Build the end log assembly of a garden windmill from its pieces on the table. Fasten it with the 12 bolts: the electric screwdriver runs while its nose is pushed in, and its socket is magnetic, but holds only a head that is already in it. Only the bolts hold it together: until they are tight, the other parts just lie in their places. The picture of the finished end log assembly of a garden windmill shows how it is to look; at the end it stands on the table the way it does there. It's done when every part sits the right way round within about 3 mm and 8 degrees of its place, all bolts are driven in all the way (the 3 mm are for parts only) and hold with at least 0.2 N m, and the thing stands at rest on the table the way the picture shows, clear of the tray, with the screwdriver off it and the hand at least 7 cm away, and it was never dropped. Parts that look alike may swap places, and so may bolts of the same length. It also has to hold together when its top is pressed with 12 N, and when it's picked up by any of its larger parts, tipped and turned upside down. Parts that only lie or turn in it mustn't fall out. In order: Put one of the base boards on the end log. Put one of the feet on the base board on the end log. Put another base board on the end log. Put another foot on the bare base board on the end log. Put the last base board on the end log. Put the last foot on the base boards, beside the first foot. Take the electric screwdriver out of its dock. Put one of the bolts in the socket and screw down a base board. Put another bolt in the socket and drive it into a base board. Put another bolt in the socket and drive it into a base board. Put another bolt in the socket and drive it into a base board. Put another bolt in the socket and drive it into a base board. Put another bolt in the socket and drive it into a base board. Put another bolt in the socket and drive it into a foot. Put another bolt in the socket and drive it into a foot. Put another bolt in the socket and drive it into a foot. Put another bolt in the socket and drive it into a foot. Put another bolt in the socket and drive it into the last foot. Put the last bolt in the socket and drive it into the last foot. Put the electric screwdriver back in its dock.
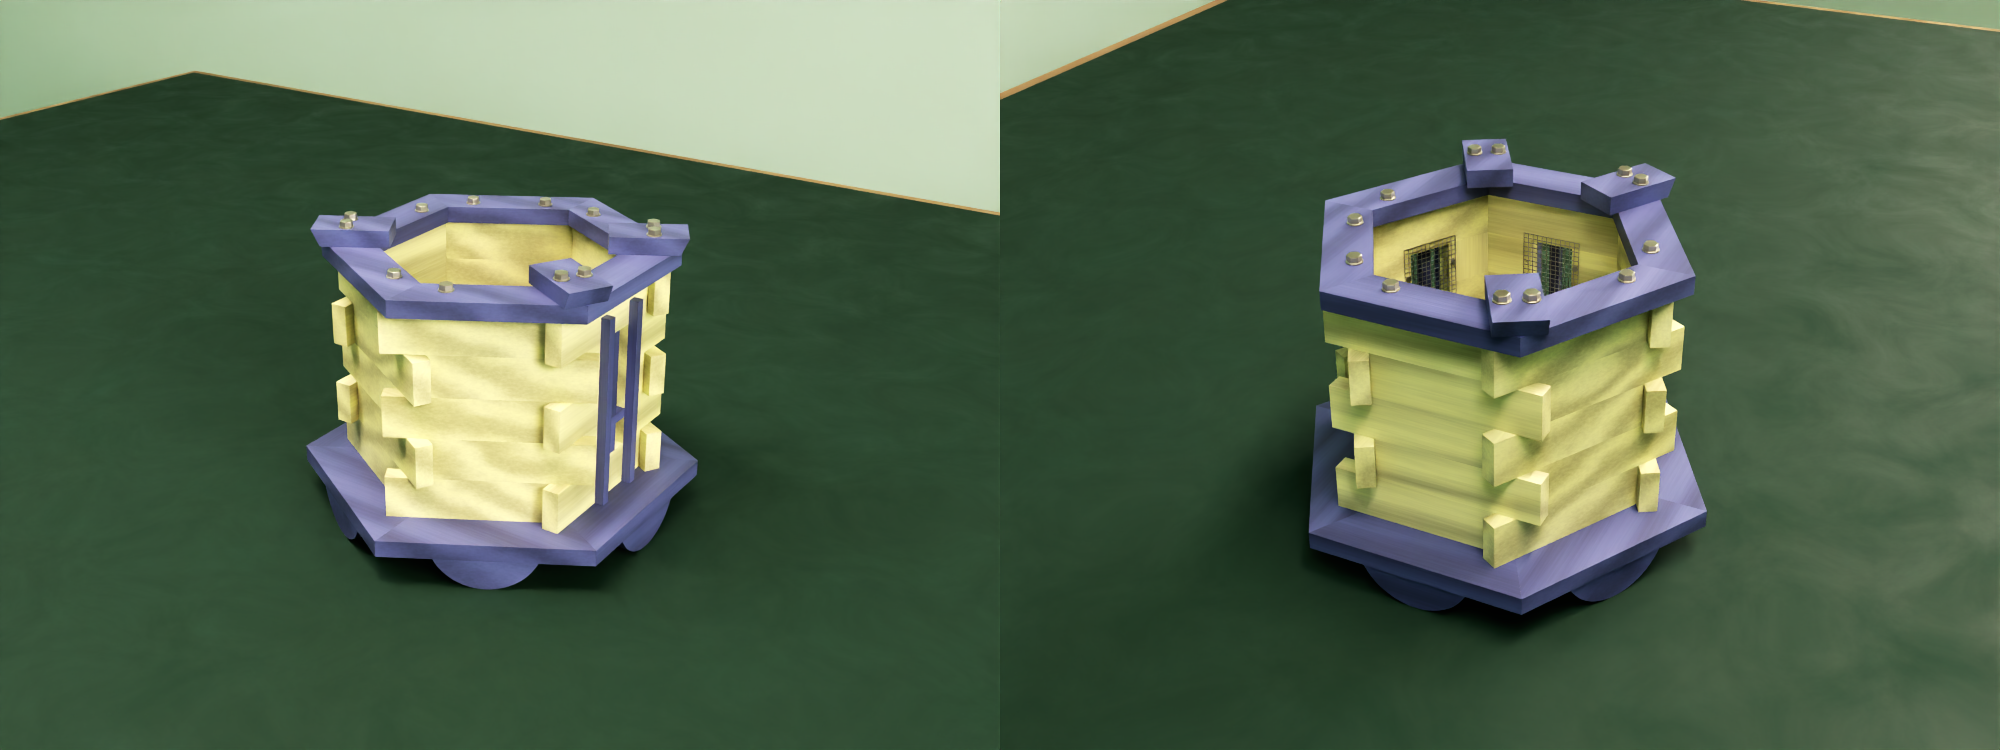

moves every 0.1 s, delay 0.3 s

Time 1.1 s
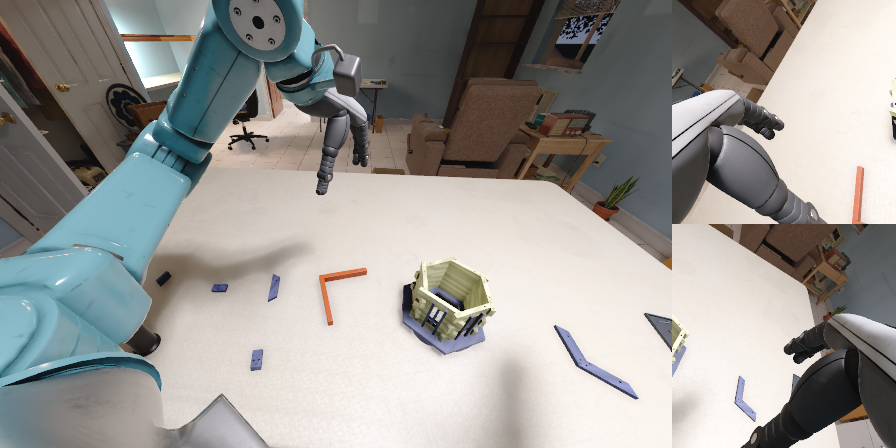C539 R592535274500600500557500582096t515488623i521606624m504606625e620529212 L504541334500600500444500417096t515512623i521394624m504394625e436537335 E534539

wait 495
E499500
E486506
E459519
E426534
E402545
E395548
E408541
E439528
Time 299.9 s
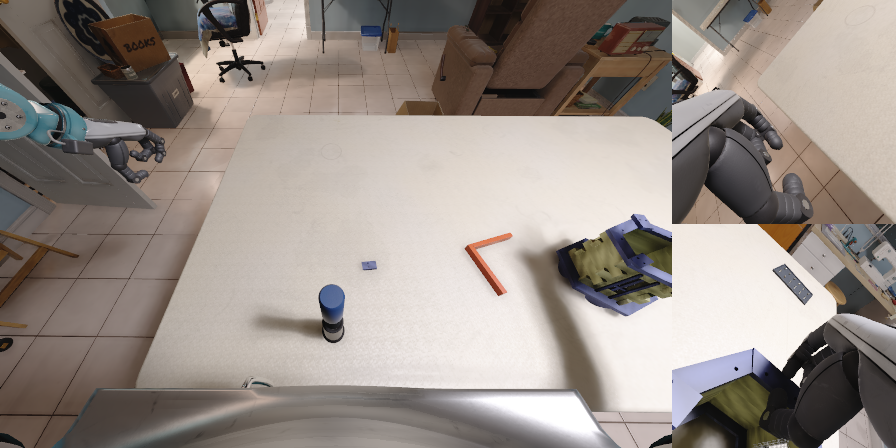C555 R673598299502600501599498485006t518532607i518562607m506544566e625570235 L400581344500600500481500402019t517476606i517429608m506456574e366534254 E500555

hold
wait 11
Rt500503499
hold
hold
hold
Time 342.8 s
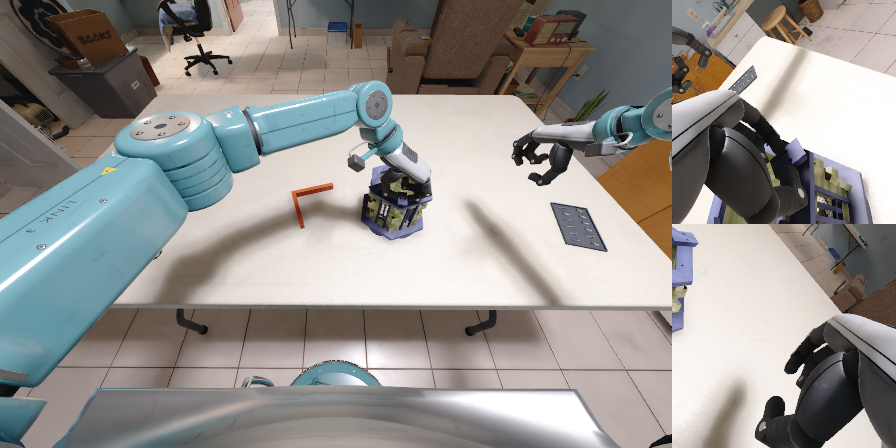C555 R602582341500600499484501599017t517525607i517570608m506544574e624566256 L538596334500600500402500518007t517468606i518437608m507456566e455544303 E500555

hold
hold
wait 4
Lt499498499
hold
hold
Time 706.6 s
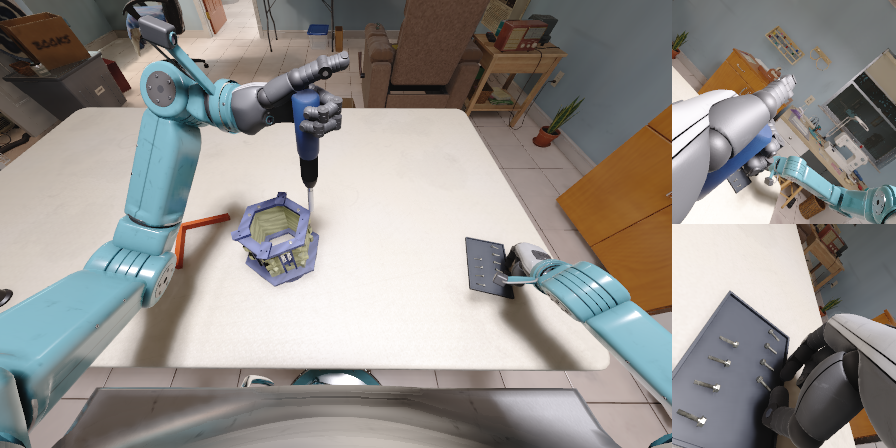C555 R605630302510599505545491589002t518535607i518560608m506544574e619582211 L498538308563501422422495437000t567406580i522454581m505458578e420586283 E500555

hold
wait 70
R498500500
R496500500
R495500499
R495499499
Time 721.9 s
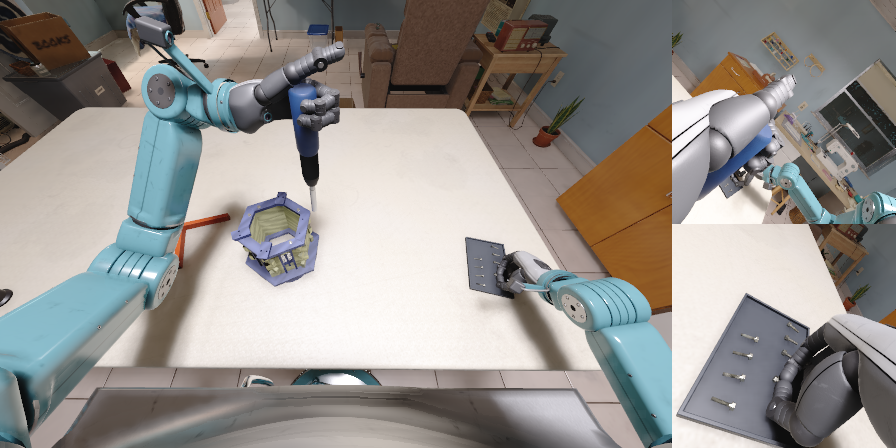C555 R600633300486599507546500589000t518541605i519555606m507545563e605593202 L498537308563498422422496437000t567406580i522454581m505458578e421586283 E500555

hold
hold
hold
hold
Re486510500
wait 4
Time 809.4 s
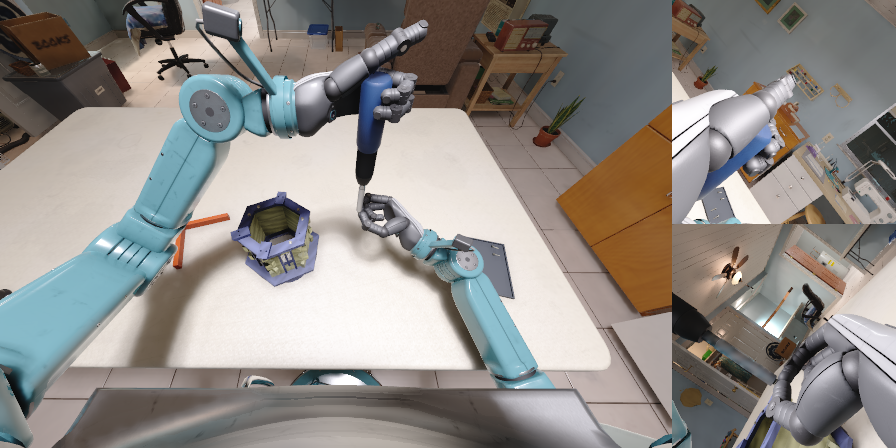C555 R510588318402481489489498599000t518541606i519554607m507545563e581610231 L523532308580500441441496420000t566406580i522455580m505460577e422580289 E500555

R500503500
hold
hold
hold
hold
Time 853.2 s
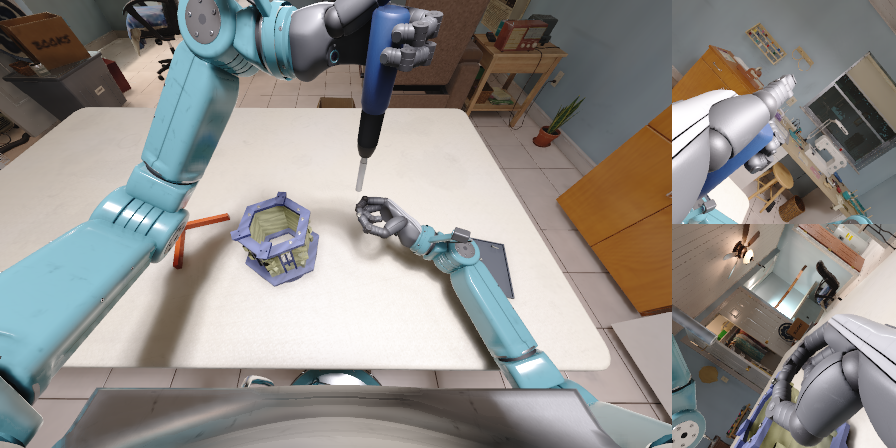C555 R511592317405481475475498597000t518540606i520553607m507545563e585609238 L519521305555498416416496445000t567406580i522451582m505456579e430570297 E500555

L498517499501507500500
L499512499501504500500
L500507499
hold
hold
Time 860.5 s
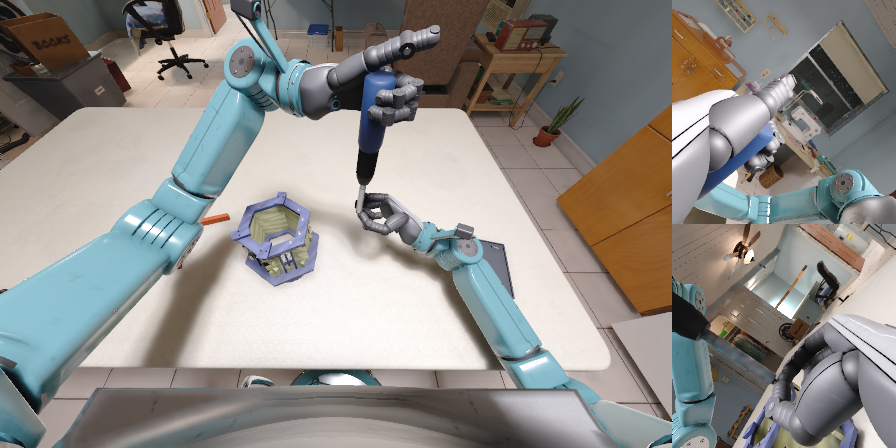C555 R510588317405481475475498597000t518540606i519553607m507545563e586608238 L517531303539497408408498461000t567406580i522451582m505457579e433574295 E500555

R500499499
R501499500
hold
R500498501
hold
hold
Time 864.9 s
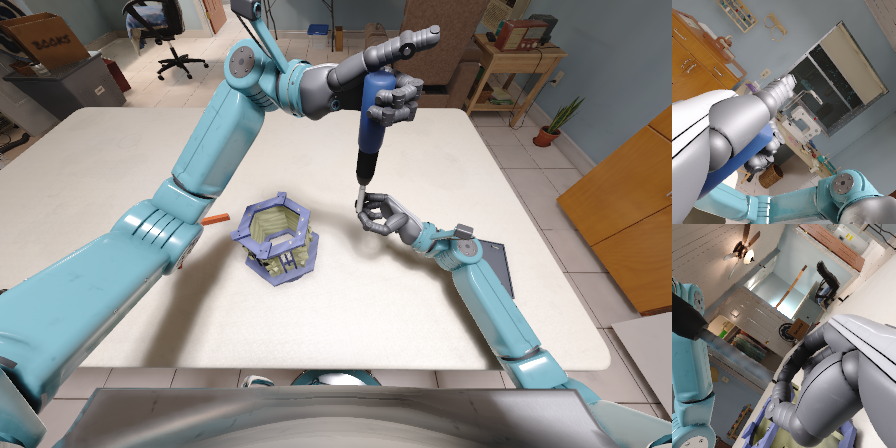C555 R510589317405481475475498597000t518539606i519555608m507545563e586608238 L517531303539497408408498461000t567406580i522451582m505457579e433574295 E500555

Rt500497500i499503500m500500506
Rm499500505
Rm499499504
Ri500501500m500499504
Rm500499503
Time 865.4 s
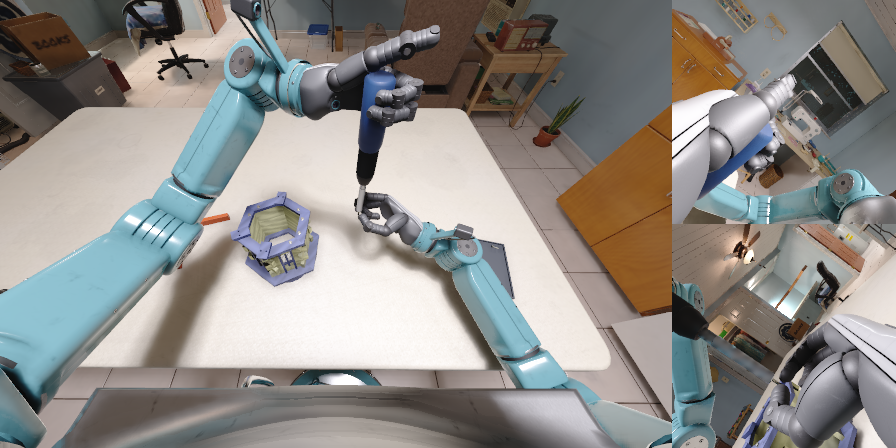C555 R510588317405481475475498597002t518535606i518559608m507545570e586608238 L517531303539497408408498461000t567406580i522451582m505457579e433574295 E500555

R501501500 L500497500
R503504500 L499495500
R505506501500500499500t500499500 L493494500
R509507501500501498500t500500501 L485495499500498500500
R518506501499502494500i500499500 L474496498500496500500e474503494
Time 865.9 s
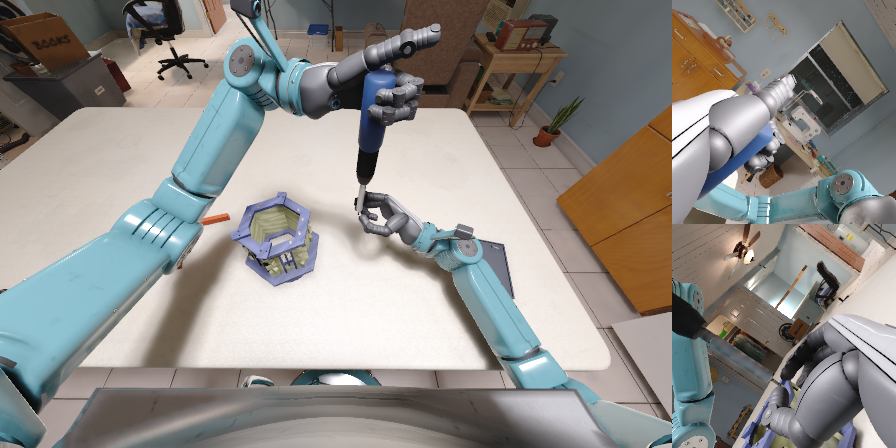C555 R511589317405481475475498597003t518534606i518560608m506543574e586608238 L517531303539497408408498461000t567406580i522451582m505457579e434574295 E500555

R527504501499503489500 L465498497501495500500
R537501501499505483500 L455501496501494500500
R545499501498507478500 L448505496501493500500
R550497501498508476500 L445506496501492501500
R551496500498508475500 L444506496501492501500
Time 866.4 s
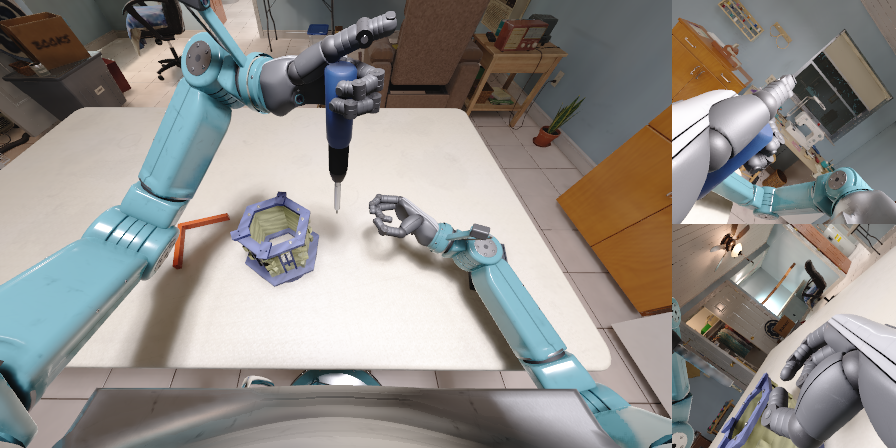C555 R522592318402496480480503598003t518534607i518560608m506543574e598603236 L502529302546497411411498454000t567406580i522451582m505457579e420576291 E500555

R550496500498508475500 L445506495501493500500
R549496500498508474500 L447506495501494500500
R547499500498508474500 L453507496501494500500
R545504501497508475500 L461508498501495500500
R543511501497507475500 L472508499500497500500e483498481
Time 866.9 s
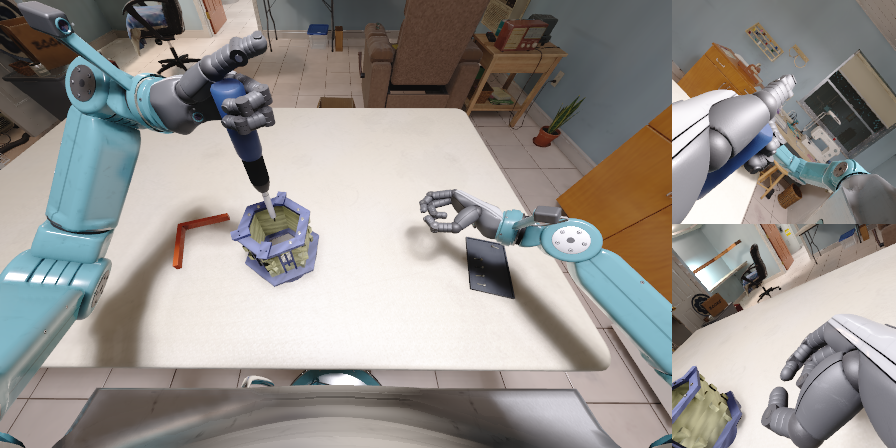C555 R549592319409541494499511599003t518534607i518560608m506543574e625579232 L473533300559497419419498441000t567406580i522452582m505457578e398580275 E500555

R542517501498507474500 L483507500
R541523500498508474500 L492506500501500500500
R540526499498509474500 L497504500
R539528500497509474500 L500502500
R538530501497508474500 L500500500
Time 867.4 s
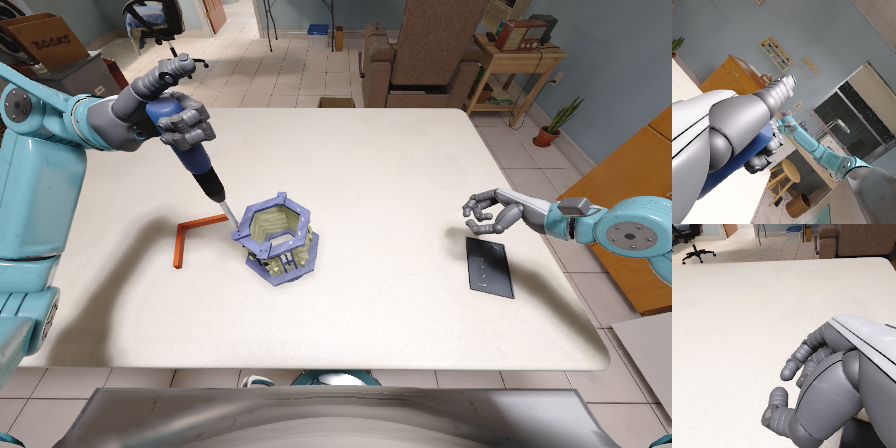C555 R573600320437578503519511598003t518534607i518560608m506543574e634560230 L460537299564497423423498436000t567406580i522452582m505457578e390580265 E500555

R537530500498508474500
R536530499498508474500
R534529500498508475500
R531527501498507477500 L500499500500500501500
R525525501498506481500
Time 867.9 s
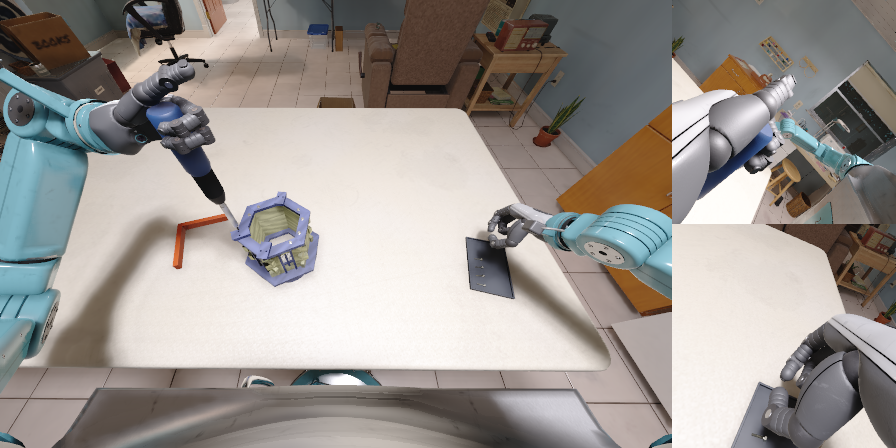C555 R595616320480598507537501593003t518534607i518560608m506543574e634561231 L460538299563497423423498437000t567406580i522452582m505457578e390580265 E500555

R518521500498504486500
R510515500499502492500
R504510500
R501505499
hold
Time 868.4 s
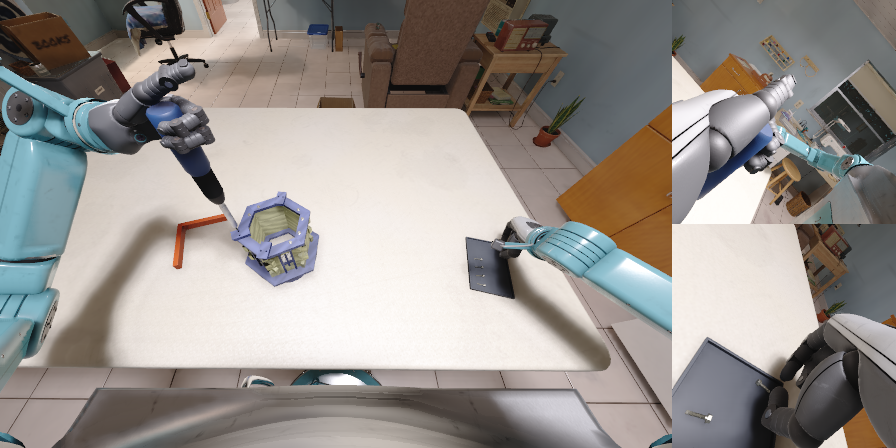C555 R608628321510599504544492589003t518534607i518560608m506543574e629571233 L460537300563497423423498437000t567406580i522452582m505457578e390580265 E500555

R500500500
hold
hold
hold
hold
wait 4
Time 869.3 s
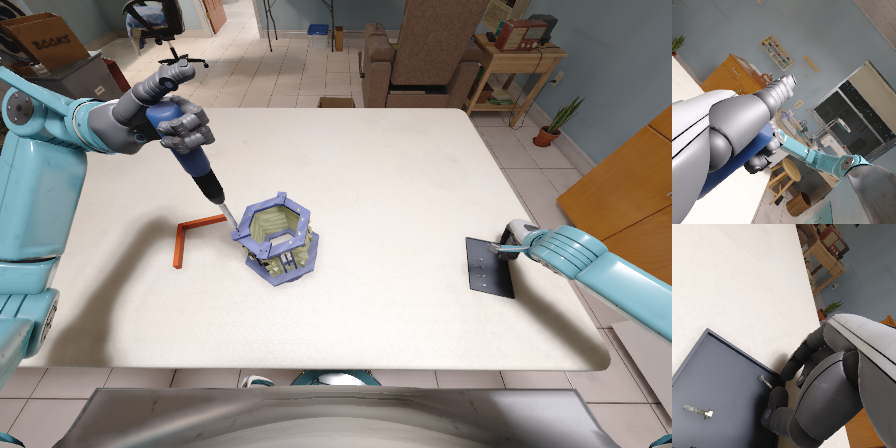C555 R609629321510599504544491589003t518534607i518560608m506543574e629572233 L460538300563497423423498437000t567406580i522452582m505457578e390580265 E500555

hold
hold
hold
hold
hold
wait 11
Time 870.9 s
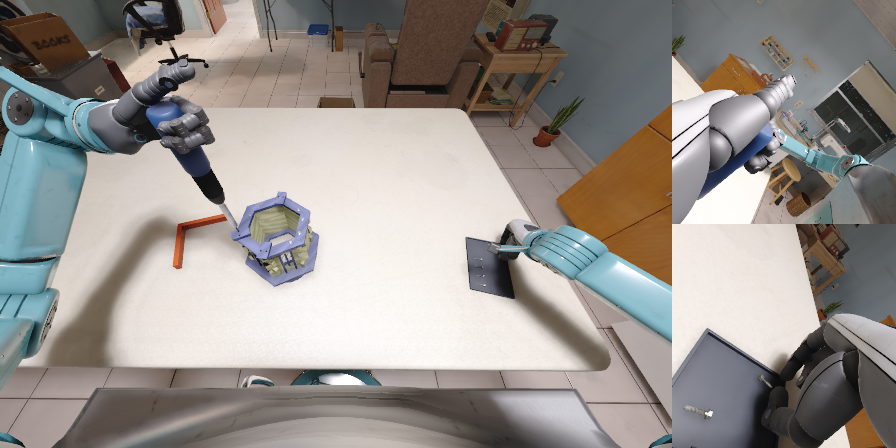C555 R609629321510599504544491589003t518534607i518560608m506543574e629572233 L460537300563497423423498437000t567406580i522452582m505457578e390580265 E500555

hold
hold
hold
hold
hold
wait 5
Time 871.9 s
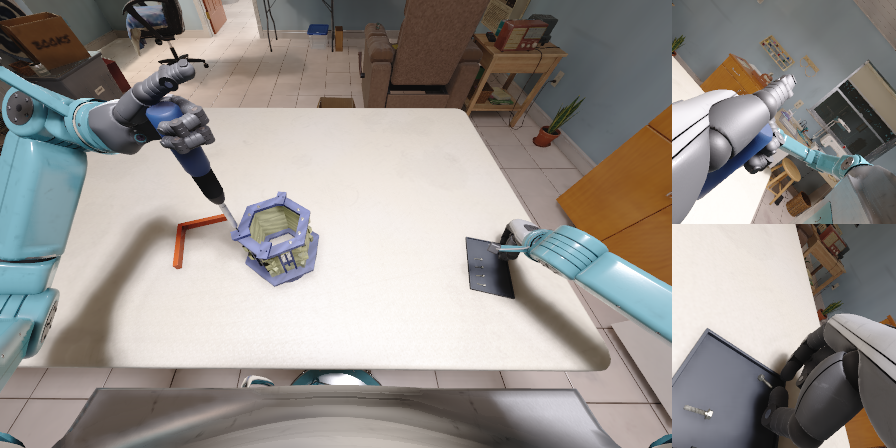C555 R609629321510599504544491589003t518534607i518560608m506543574e629572233 L460537300563497423423498437000t567406580i522452582m505457578e390580265 E500555

hold
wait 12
L500501500
L500502500
L500502500
L500502500
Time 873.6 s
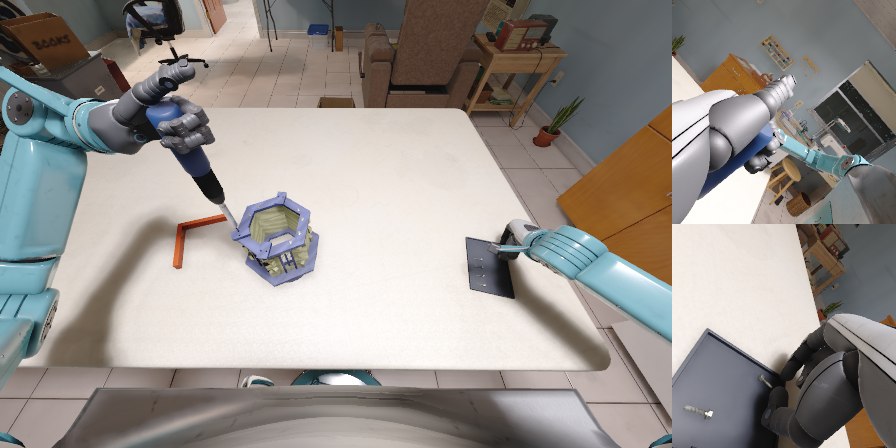C555 R609629321510599504544491589003t518534607i518560608m506543574e629572233 L460538300563497423423498437000t567406580i522452582m505457578e390580265 E500555

L500502500
L500502500
L500502500
L500503500
L500503500
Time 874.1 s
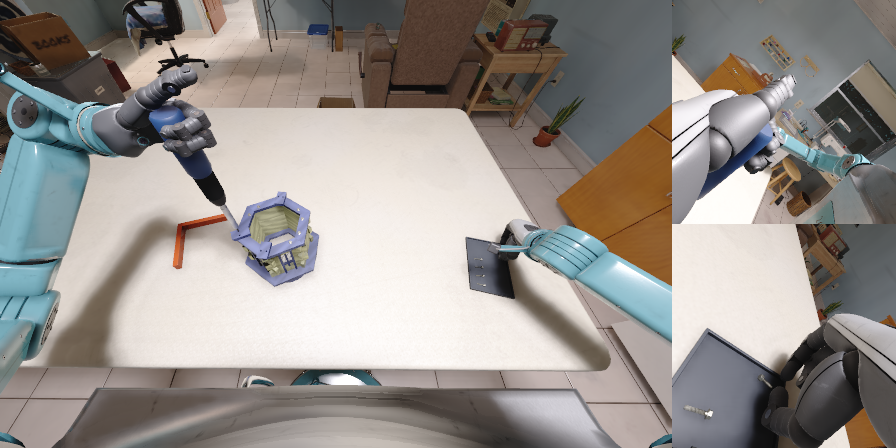C555 R609629321510599504544491589003t518534607i518560608m506543574e629572233 L460539300563497423423498437000t567406580i522452582m505457578e390580264 E500555

L500502500
L500502500
L500502500
L501502500
hold
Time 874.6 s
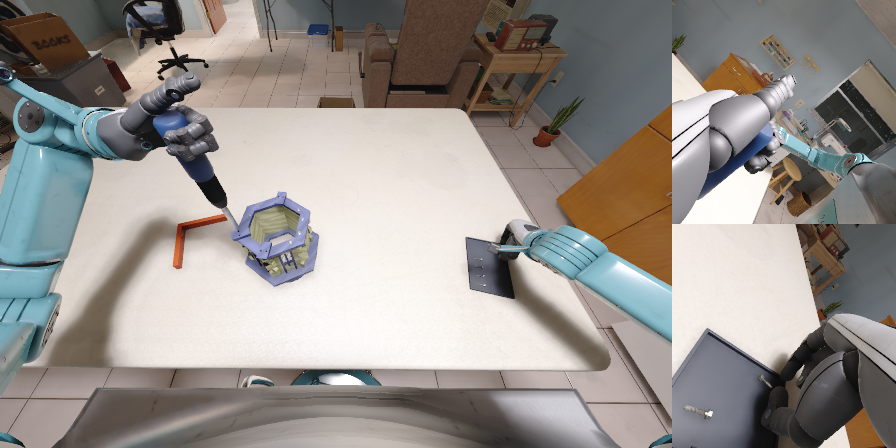C555 R609629321510599504544491589003t518534607i518560608m506543574e629572233 L460540300563497423423498437000t567406580i522452582m505457578e390581264 E500555

L500499500
hold
hold
hold
hold
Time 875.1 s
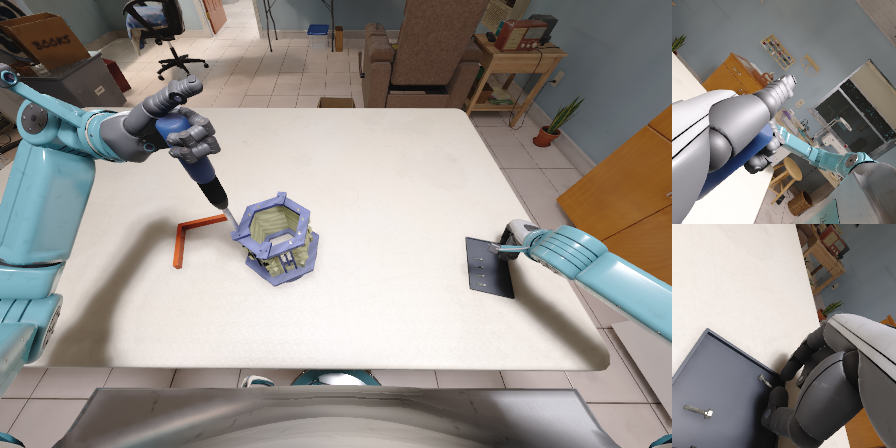C555 R609629321510599504544491589003t518534607i518560608m506543574e629572233 L460541300563497423423498437000t567406580i522452582m505457578e390581264 E500555

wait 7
L500501499
L500504499
L500506500
L500507501
L500506501
L500505500
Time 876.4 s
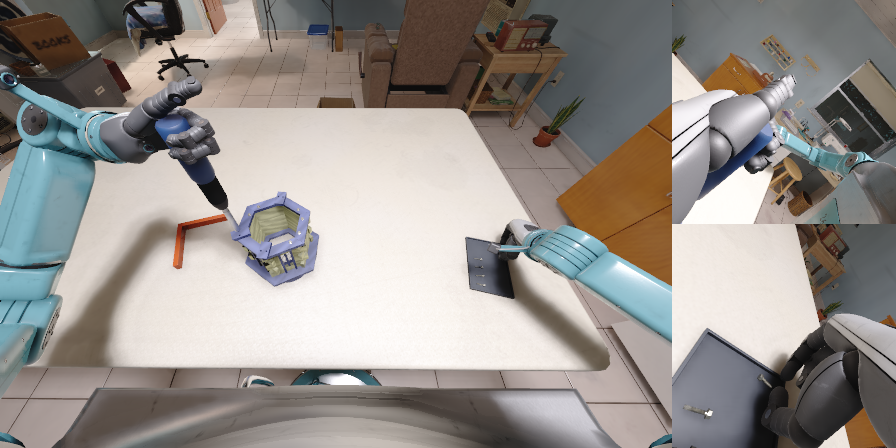C555 R609629321510599504544491589003t518534607i518560608m506543574e629572233 L460542300563498423423498437000t567406580i522452582m505457578e390582263 E500555

L500505500
L500506501499500500500
hold
L500506501
L500506501
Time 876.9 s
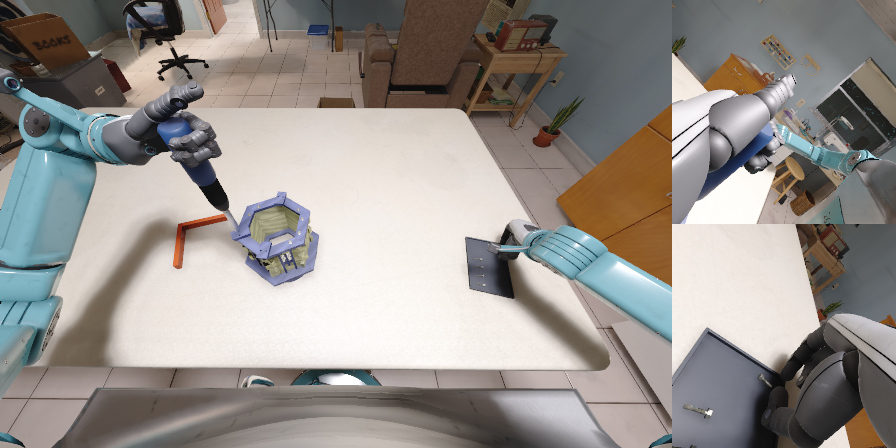C555 R609629321510599505544491589003t518534607i518560608m506543574e629572233 L460543300564499423423499436000t567406580i522452582m505457579e390582263 E500555

hold
L500507501
hold
hold
hold
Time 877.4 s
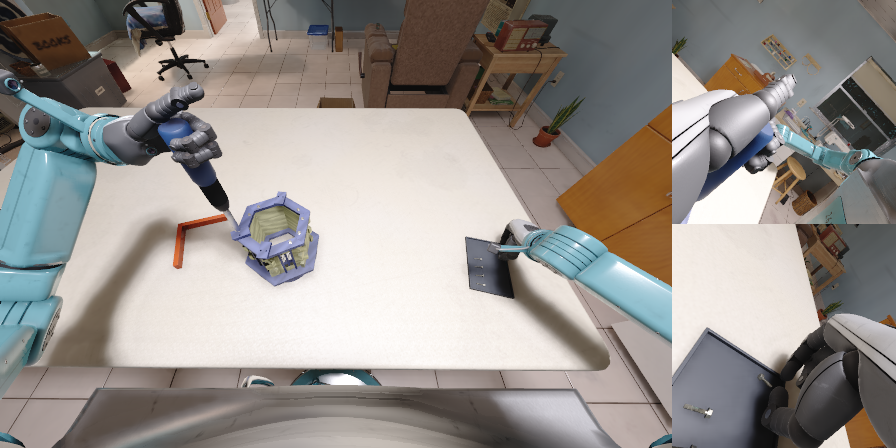C555 R609629321510599505544491589003t518534607i518560608m506543574e629572233 L460543300564500423423499436000t567406580i522452582m505457579e390582263 E500555

Lm500500494
hold
L499507502
hold
hold
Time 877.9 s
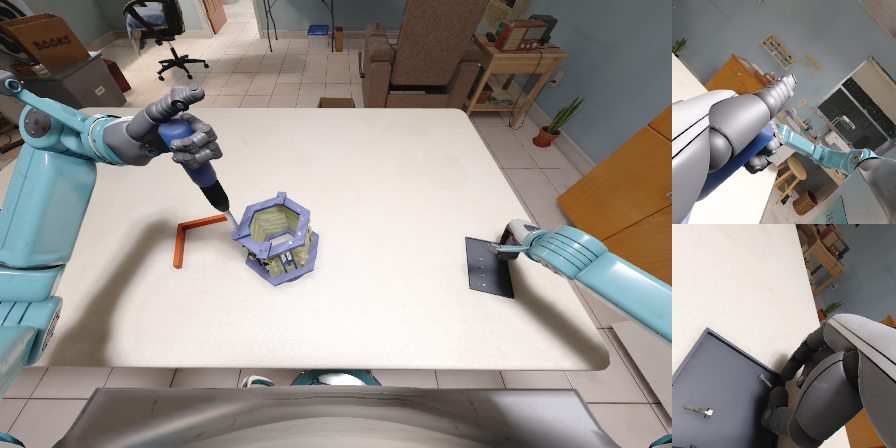C555 R609629321510599505544491589003t518534607i518560608m506543574e629572233 L460543300564500423423499436000t567406580i522452582m505457579e390582263 E500555

hold
hold
hold
L500507501
hold
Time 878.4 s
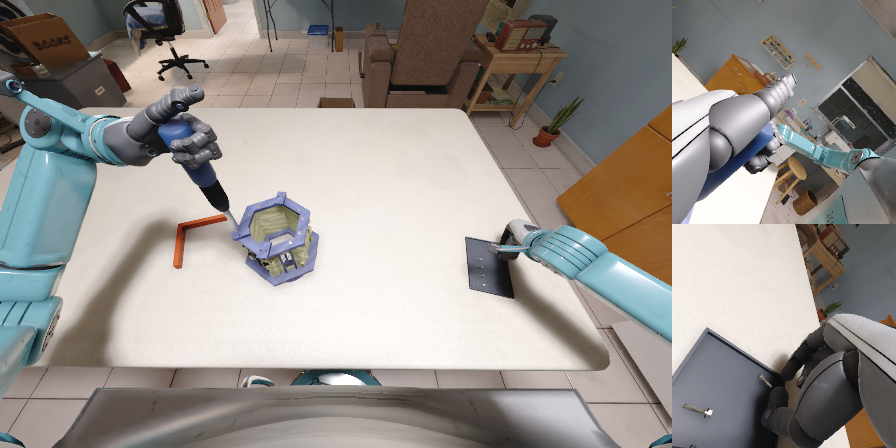C555 R609629321510599505544491589003t518534607i518560608m506543574e629572233 L460544300564500423423499436000t567406580i522452582m505457579e390582263 E500555

hold
hold
hold
hold
L500507501
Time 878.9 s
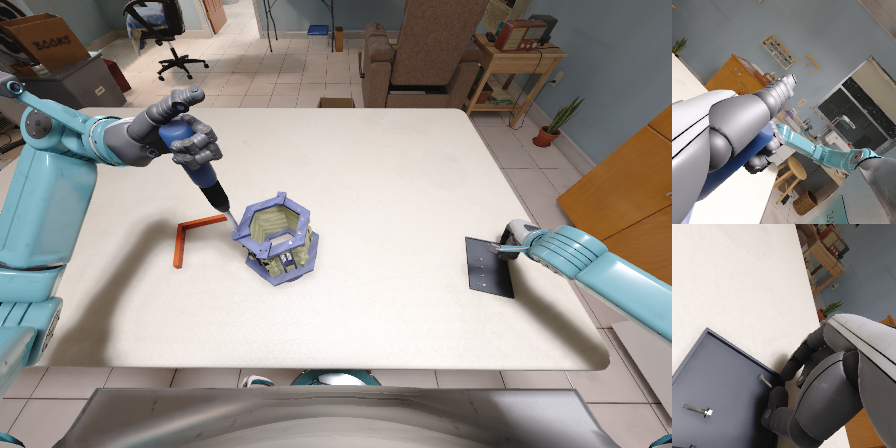C555 R609629321510599505544491589003t518534607i518560608m506543574e629572233 L460544300564500423423499436000t567406580i522452582m505457579e390582263 E500555

hold
hold
hold
L500507502
hold
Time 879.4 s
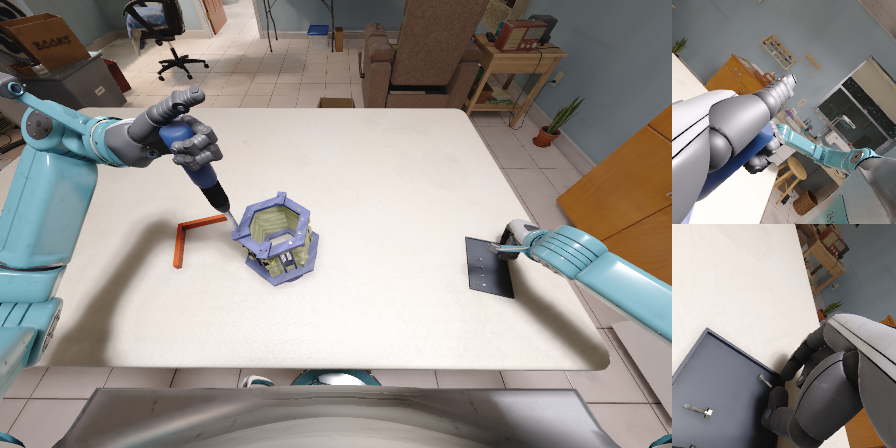C555 R609629321510599505544491589003t518534607i518560608m506543574e629572233 L460544300564500423423499436000t567406580i522452582m505457579e390582263 E500555

hold
hold
hold
hold
L500507501
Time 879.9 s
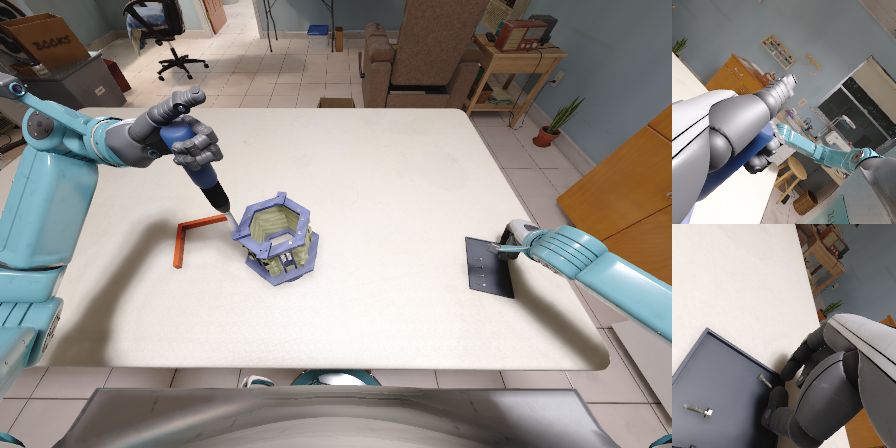C555 R609629321510599505544491589003t518534607i518560608m506543574e629572233 L460544300564500423423499436000t567406580i522452582m505457579e390582263 E500555

hold
hold
hold
hold
hold
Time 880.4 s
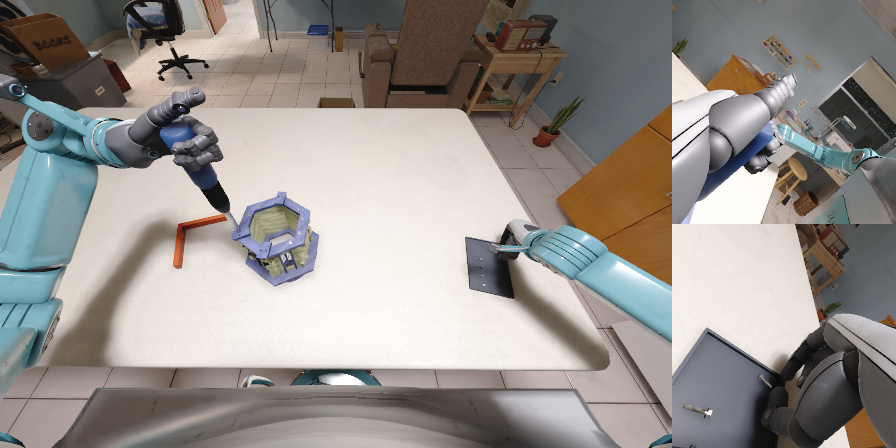C555 R609629321510599505544491589003t518534607i518560608m506543574e629572233 L460544300564501423423499436000t567406580i522452582m505457579e390582263 E500555

hold
L500507502
hold
Le518518500
hold
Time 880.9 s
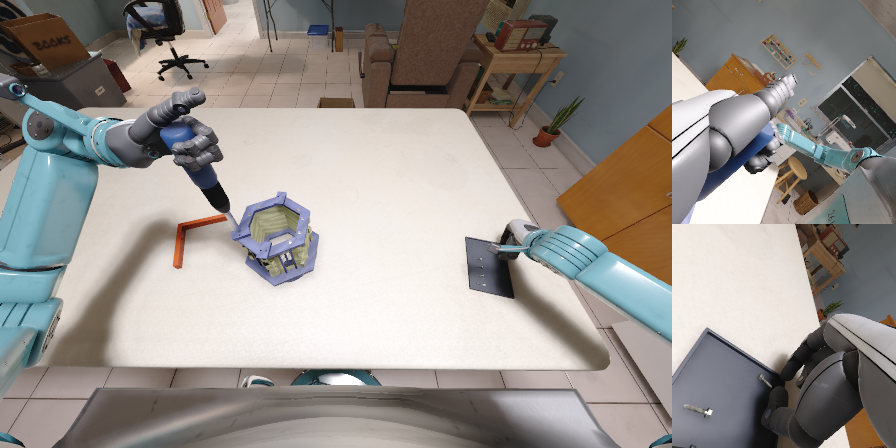C555 R609629321510599505544491589003t518534607i518560608m506543574e629572233 L460544300564501423423499436000t567406580i522452582m505457579e390582263 E500555

hold
hold
L499505501
L500501501
L505499501497500502500
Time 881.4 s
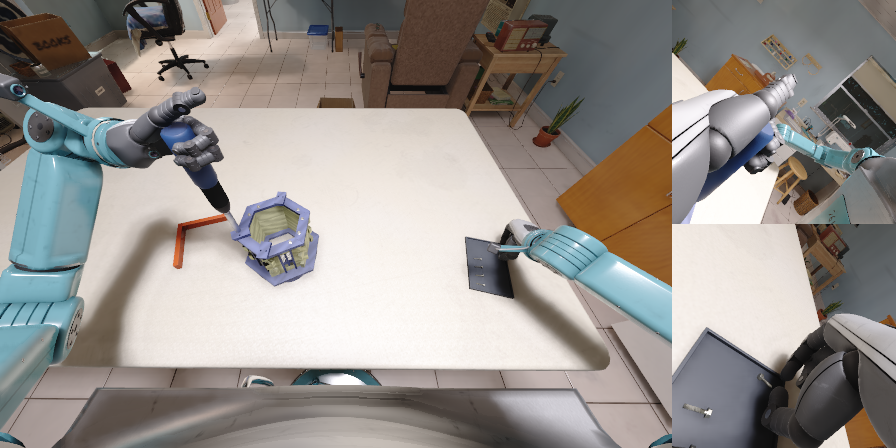C555 R609629321510599505544491589003t518534607i518560608m506543574e629572233 L460544300564501423423499436000t568406580i522452582m505457579e394586264 E500555

L515501501498500507500
L525504501498500513500
L531507501499500517500
L532510500499500518500
L532512499500499518500i500501495
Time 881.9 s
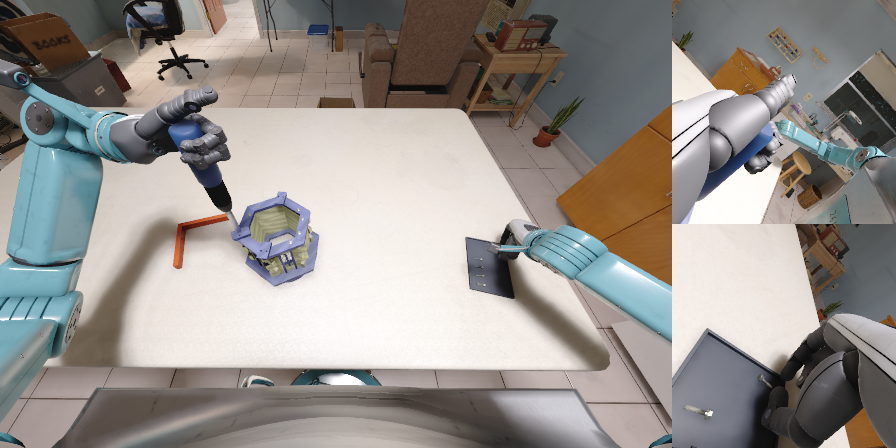C555 R609629321510599504544491589003t518534607i518560608m506543574e629572233 L466544300563506423423490437000t567406580i522452582m505457578e394583267 E500555

L525511500500499515500
L513506500500499508500m500500494
L504499500
L500493500m500500495
L497487500500500495500
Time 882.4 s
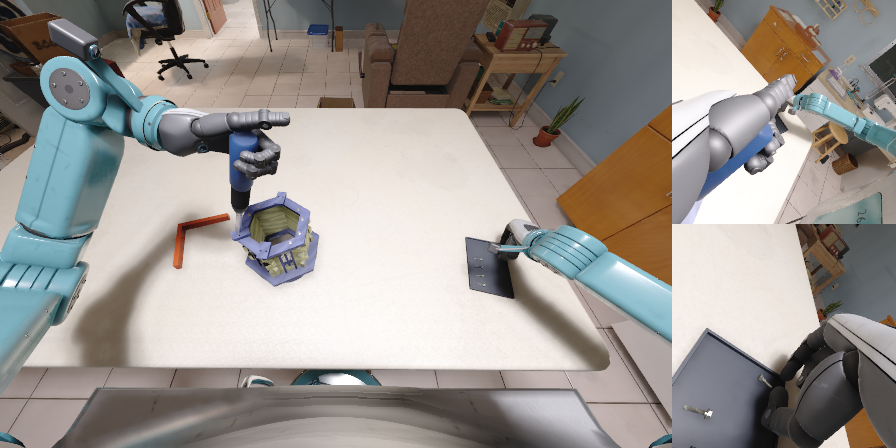C555 R609629321510599504544491589003t518534607i518560608m506543574e629572233 L479549300559522423429470437000t567406580i522452582m505458578e396577275 E500555

L492483500500500489500
L488481500500500484500
L486480500500500482500
L487481500500500482500
L489483500500500484500
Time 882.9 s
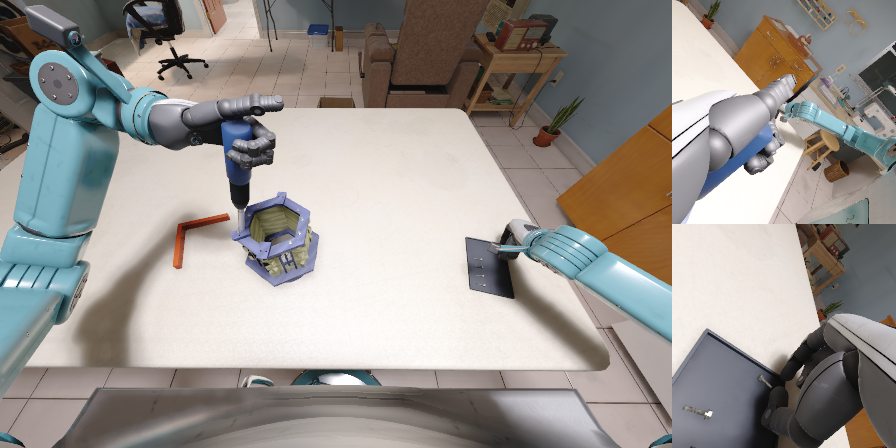C555 R609629321510599504544491589003t518534607i518560608m506543574e629572233 L476542299562513423425480437000t567406580i522452582m505458578e397578274 E500555

L492488499500500489500i500501496
hold
L499498500501500499500
Li500501497m500500497
L500500500i500501496
